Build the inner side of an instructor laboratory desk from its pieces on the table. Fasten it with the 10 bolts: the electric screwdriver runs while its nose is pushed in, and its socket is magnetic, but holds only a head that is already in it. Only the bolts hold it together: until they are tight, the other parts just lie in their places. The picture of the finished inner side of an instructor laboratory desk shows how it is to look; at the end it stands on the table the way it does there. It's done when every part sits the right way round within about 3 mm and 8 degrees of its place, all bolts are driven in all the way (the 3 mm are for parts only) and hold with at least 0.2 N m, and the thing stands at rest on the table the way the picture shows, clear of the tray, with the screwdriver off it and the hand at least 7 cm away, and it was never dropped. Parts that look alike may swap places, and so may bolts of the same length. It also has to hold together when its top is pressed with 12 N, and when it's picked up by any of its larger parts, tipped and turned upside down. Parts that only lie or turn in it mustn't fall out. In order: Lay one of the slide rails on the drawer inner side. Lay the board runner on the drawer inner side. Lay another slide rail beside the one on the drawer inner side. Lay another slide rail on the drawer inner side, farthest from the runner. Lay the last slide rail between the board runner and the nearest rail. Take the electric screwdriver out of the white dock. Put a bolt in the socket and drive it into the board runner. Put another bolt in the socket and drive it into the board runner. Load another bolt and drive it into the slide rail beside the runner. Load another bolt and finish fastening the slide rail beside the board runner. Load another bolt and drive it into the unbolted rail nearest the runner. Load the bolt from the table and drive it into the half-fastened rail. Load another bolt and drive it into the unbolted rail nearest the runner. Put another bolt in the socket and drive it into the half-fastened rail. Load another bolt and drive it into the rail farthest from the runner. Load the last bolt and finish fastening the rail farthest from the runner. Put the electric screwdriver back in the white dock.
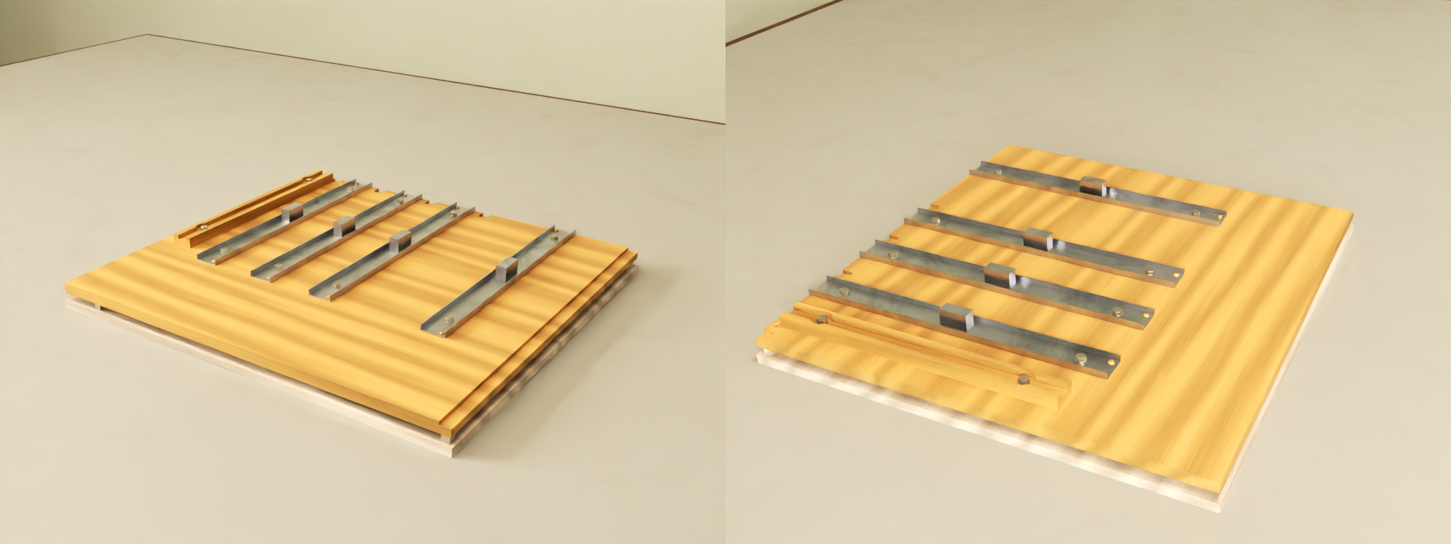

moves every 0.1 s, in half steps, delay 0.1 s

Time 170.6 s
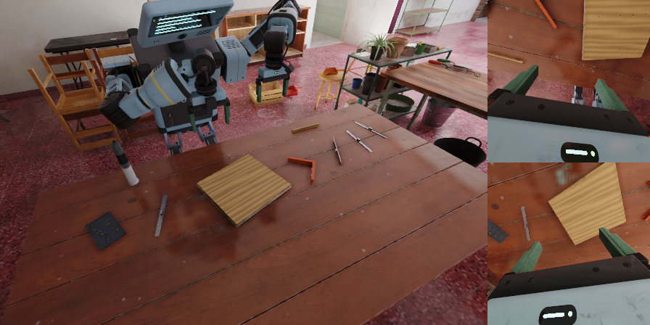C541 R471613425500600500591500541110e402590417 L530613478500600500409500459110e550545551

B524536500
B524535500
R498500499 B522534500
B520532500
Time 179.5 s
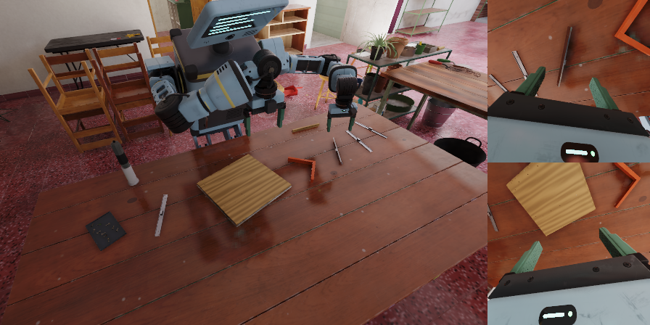C541 R515613418500600500591500541110e445590410 L610659484513599499401513510078e608608559

L504552578497500466471
L505550579497500466500
L508548576497500466476e485444521
L507546571497500469500
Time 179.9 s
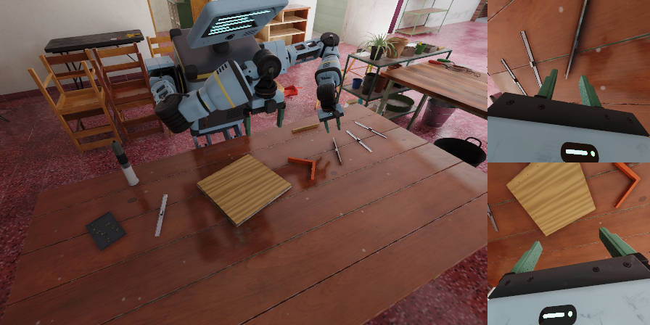C541 R515613418500600500591500541110e445590410 L611670501539592497408539509036e605587570

L504538557497500473490
L503524541498500482500
L502512526498500489500
L500504510
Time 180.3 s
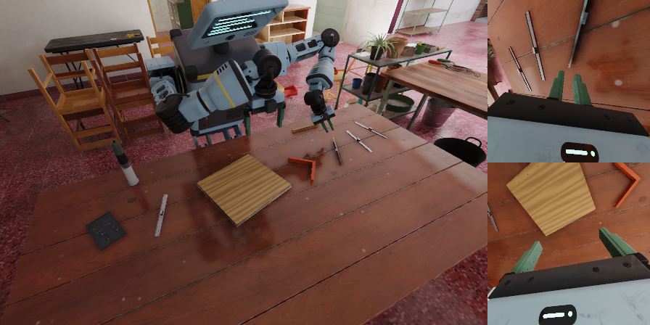C541 R515613418500600500591500541110e446590410 L612677513554584495416554508018e604583572

hold
hold
hold
hold
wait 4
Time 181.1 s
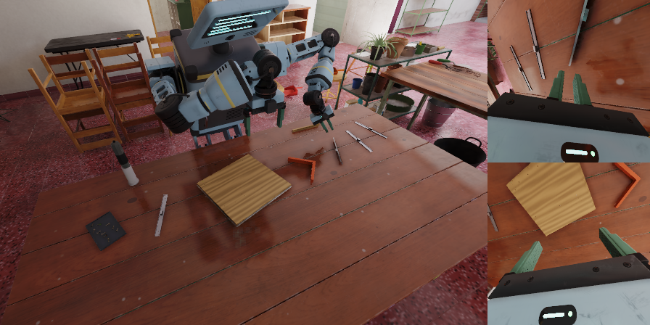C541 R515613418500600500591500541110e446590410 L612677513555583494417555508018e604583572

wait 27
L502504497500500500503
L505510486
L508518471500500500491
L511528456
L514532452500502500496
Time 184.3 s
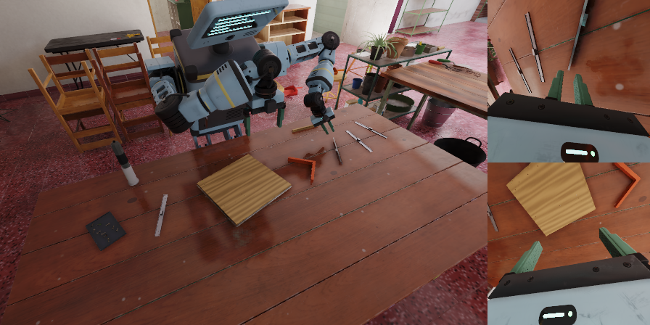C541 R515613418500600500591500541110e446590410 L613679510555583494417555508015e605588571

L516530460
L516526474
L515524486
L513522495
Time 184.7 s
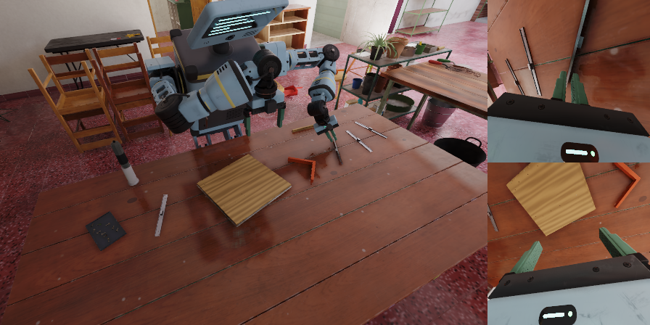C541 R515613418500600500591500541110e446590410 L616686502555583494417555509011e607601568

L510518500
L507510500
L503504500
L500500500500500500489
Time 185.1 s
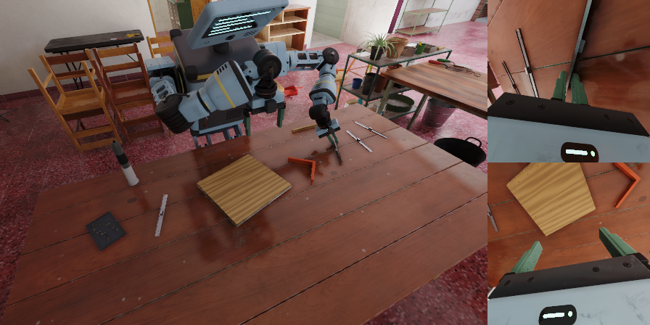C541 R515613418500600500591500541110e446590410 L619690501555583494417555509011e607604567

L500500500
hold
hold
hold
hold
